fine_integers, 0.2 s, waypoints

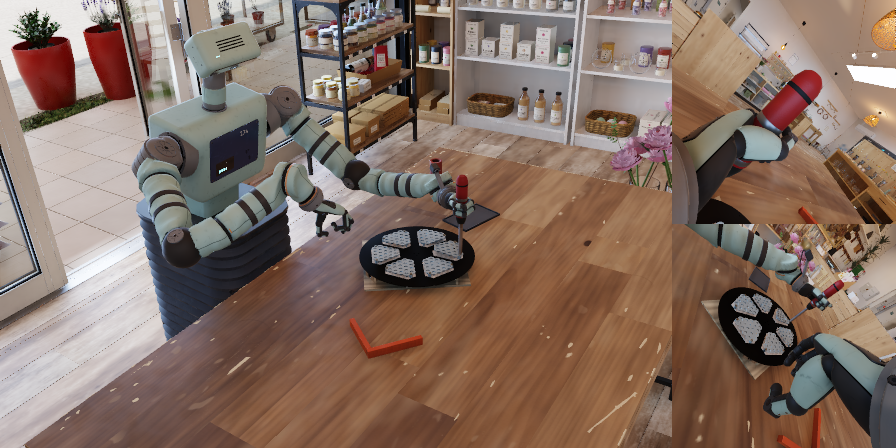R 503 -59 165, 0 0 -100, 64 77 0, 18, tips 14 18 91, 14 60 92, 5 36 62. L 721 144 189, 17 -98 3, -99 -17 -2, 0, tips 30 -55 85, 17 -30 60, 5 -29 59. Base. Camera 1446 -1197 1007, -56 68 -48, 79 60 -7
50327,-5892,16544,10669,29539,56,1791,1385,1789,9069,1413,6033,9175,543,3648,6244,72129,14440,18931,12978,-11167,13668,0,3042,-5507,8516,1658,-2991,5959,474,-2900,5891,0,0,0

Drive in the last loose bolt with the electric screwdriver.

50347,-5824,16539,10668,29539,44,1817,1349,1762,9052,1415,6038,9171,540,3659,6156,72119,14435,18922,12982,-11140,13675,0,2804,-5809,8355,1828,-3780,4644,451,-3790,4776,59,-66,0
